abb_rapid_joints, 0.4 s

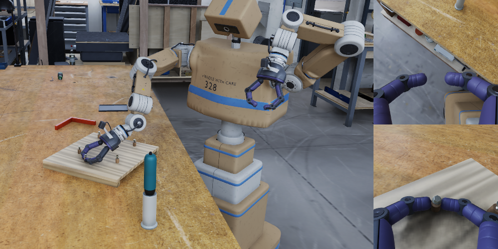R joints 92 0 -124 52 -47 -41 -106, 692 -211 798, 82 -31 -48, -35 -94 0, 11, tips 0 -13 130, 0 14 130. L joints 158 48 -115 119 -79 18 -112, 428 322 1057, 53 0 -85, 0 -100 0, 23, tips 0 20 130, 0 -19 131. Torso joints 370. Base. Camera 1533 828 1440, -76 -54 -35, -59 80 5
T_ROB_R: MoveAbsJ [92.4,0.2,-124.0,52.2,-46.6,-41.4,-105.6], vmax, fine, tool0;
T_ROB_R: g_MoveTo 10.6;
T_ROB_R: Set_thumb [0.0,-13.4,129.5];
T_ROB_R: Set_index [0.0,13.7,130.0];
T_ROB_L: MoveAbsJ [157.8,48.1,-115.0,118.9,-79.5,17.6,-112.0], vmax, fine, tool0;
T_ROB_L: g_MoveTo 22.7;
T_ROB_L: Set_thumb [0.0,20.0,129.8];
T_ROB_L: Set_index [0.0,-19.4,130.7];
Set_torso [370.1];
Set_base [0.0,0.0,0.0];

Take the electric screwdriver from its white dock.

T_ROB_R: MoveAbsJ [92.3,0.1,-124.1,51.9,-46.4,-41.3,-105.7], vmax, fine, tool0;
T_ROB_R: g_MoveTo 21.5;
T_ROB_R: Set_thumb [0.0,-19.6,129.5];
T_ROB_R: Set_index [0.0,18.7,130.0];
T_ROB_L: g_MoveTo 22.6;
T_ROB_L: Set_thumb [0.0,19.9,129.8];
T_ROB_L: Set_index [0.0,-19.3,130.8];
Set_base [0.2,0.2,0.0];
